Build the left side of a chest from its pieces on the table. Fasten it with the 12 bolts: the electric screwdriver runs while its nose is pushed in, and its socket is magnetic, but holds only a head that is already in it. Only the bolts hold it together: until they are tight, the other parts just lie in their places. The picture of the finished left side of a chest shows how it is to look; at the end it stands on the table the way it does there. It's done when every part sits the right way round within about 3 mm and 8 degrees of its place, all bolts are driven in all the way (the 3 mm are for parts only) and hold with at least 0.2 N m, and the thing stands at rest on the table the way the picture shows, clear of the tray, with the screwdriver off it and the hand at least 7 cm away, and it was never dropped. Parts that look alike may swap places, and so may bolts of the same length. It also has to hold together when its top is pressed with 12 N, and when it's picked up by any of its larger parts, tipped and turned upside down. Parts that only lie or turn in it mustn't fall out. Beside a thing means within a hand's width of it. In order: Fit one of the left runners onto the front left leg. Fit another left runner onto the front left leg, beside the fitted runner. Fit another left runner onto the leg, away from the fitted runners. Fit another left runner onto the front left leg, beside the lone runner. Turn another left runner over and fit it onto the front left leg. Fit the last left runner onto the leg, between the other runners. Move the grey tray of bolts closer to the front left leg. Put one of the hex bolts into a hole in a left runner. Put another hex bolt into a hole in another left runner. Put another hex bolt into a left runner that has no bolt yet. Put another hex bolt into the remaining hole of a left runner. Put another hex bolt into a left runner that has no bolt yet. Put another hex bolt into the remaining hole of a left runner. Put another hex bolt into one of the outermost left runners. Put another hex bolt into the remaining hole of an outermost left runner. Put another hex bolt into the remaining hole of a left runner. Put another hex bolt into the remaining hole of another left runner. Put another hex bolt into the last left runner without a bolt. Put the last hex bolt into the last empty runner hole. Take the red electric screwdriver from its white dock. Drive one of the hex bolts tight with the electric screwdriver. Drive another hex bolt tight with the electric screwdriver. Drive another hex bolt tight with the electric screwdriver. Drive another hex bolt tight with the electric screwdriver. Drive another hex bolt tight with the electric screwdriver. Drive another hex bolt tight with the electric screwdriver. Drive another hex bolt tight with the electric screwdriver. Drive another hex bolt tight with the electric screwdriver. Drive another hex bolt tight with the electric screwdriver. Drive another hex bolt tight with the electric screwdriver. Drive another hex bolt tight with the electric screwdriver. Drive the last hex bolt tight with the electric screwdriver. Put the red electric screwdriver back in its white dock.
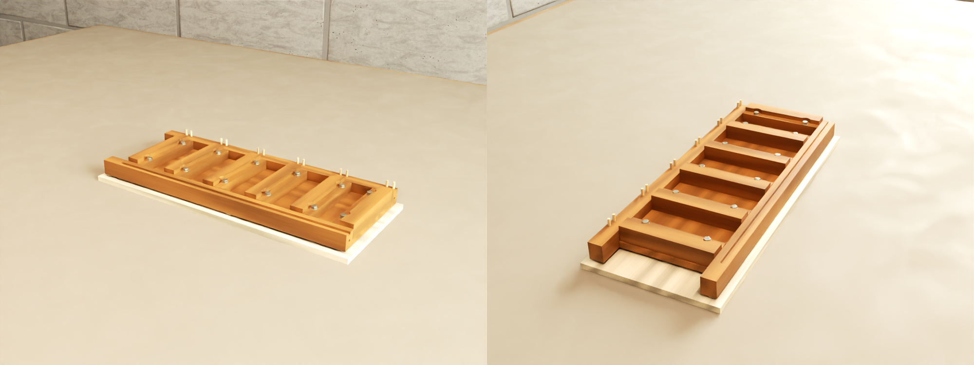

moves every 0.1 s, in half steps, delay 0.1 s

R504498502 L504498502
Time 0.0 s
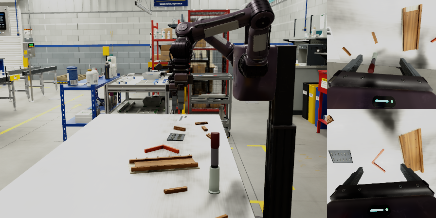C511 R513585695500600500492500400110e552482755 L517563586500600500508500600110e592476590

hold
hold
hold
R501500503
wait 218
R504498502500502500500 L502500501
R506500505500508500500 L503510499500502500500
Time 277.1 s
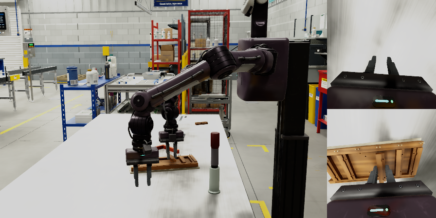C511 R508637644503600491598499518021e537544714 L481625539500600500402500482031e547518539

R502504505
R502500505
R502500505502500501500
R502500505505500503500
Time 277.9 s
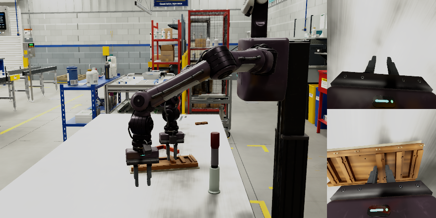C511 R508639645501600496598500518021e536544711 L481625539500600500402500482031e547518539

R503508504504500502500
R504508502
R502508501
R502506501
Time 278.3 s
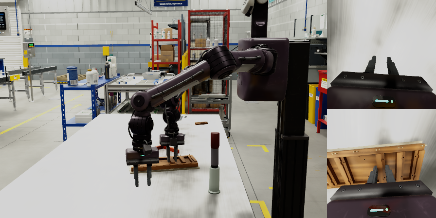C511 R508641645500600500598500518021e537544709 L481625539500600500402500482031e547518539

R502504501
hold
hold
hold
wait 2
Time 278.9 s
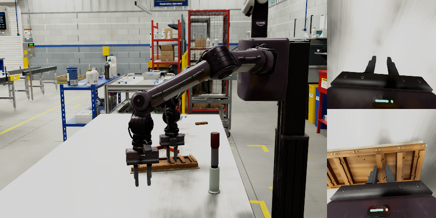C511 R508641645501600500598500518021e537545708 L481625539500600500402500482031e547518539

hold
hold
hold
R502506501
hold
R500508500
hold
R500510500
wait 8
R500504500
R500496500
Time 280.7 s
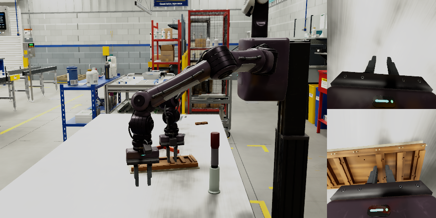C511 R508641645501600500598499518021e537545708 L481624539500600500402500482031e547518540

R500494500
hold
hold
R504496502
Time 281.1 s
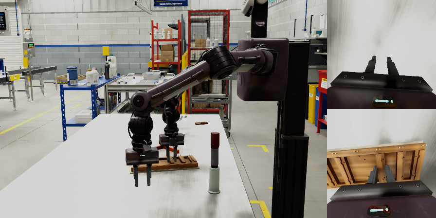C511 R508640645500600500598500518021e536545708 L481625539500600500402500482031e547518539

hold
hold
hold
R504500502
R505500503
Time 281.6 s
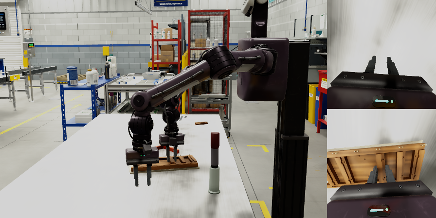C511 R508640645500600500598500518021e536544708 L481624539500600500402500482031e547518539

R505502503
R502502501
R500502500
R502504501
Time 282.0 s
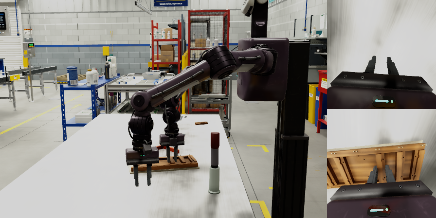C511 R508641645500600500598500518021e537545708 L481624539500600500402500482031e547518539

R502506501
hold
hold
hold
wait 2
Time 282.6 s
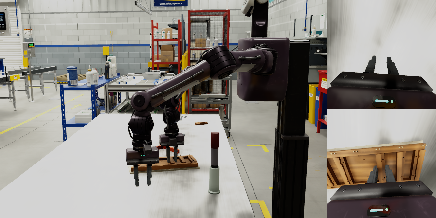C511 R508641645500600500598500518021e537545708 L481624539500600500402500482031e547518539

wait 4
R504502502
R504494502
R504484502
R502470501498500499500
R502468501494500499500
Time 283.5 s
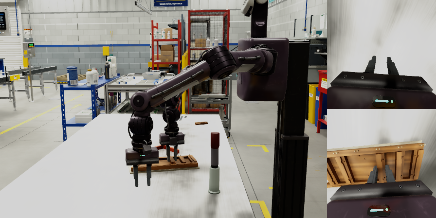C511 R508639645500600499598500518021e536544709 L481625539500600500402500482031e547518539

R504476500490500497500
R503488499488500497500
R500498500490500497500
hold
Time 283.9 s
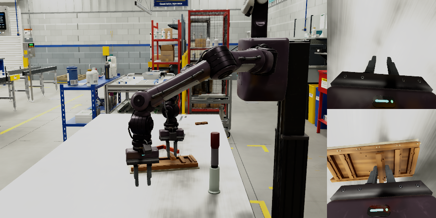C511 R508635644502600492598499518021e536543713 L481624539500600500402500482031e547518539

R503502499497500501500
hold
hold
R503498504
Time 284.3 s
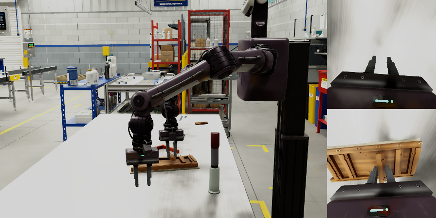C511 R508635644502600491598500518021e537544715 L481625539500600500402500482031e547518539

hold
hold
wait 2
R504502502
R504506502
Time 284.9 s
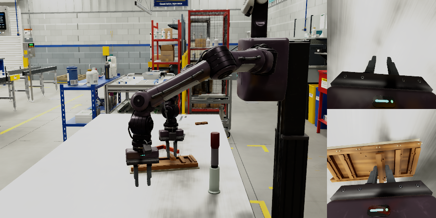C511 R508635644502600491598500518021e537544715 L481625539500600500402500482031e547518539

R502508501
R502508501
R502506501
R501504503
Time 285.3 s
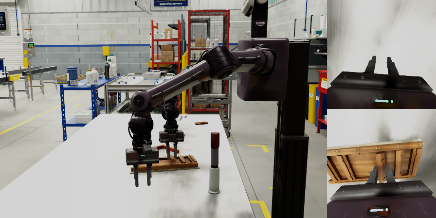C511 R508637644502600491598500518021e537544714 L481625539500600500402500482031e547518539

R500502504
R502502505
R502502505504500502500
R503500504508500502500
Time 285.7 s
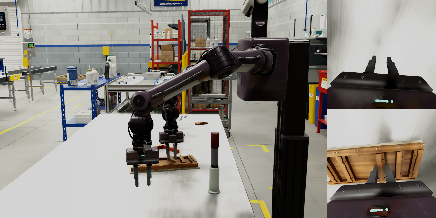C511 R508638645502600491598500518021e537545714 L481625539500600500402500482031e547518539

R501500503508500502500
R501504503508500502500
R501506503508500502500
R503506504
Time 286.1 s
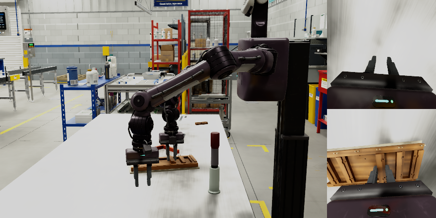C511 R508639645501600497598500518021e537545711 L481625539500600500402500482031e547518539

R504506502502500501500
R502508501
R502506501
R502506501
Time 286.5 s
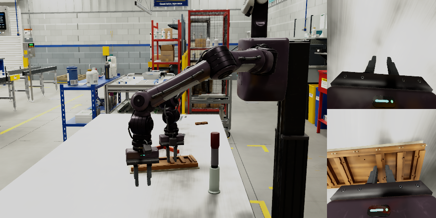C511 R508641645501600499598500518021e537545708 L481624539500600500402500482031e547518539

R501506503
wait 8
R502506501
hold
R500506500
R500508500
R502508501
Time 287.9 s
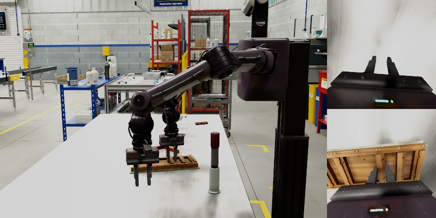C511 R508641645501600499598499518021e537545708 L481624539500600500402500482031e547518539

hold
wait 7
R502502501
R503494499
R503492499
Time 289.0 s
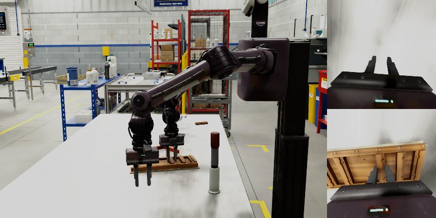C511 R508641645501600499598499518021e537545708 L481625539500600500402500482031e547518539

hold
hold
hold
hold
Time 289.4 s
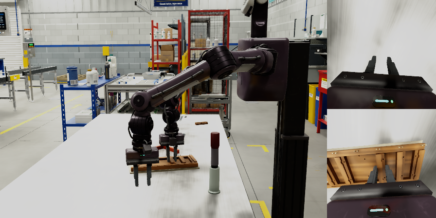C511 R508640645500600499598500518021e537545708 L481624539500600500402500482031e547518539

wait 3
R503500499
R503502499
R502504501
R502504501
R502506501
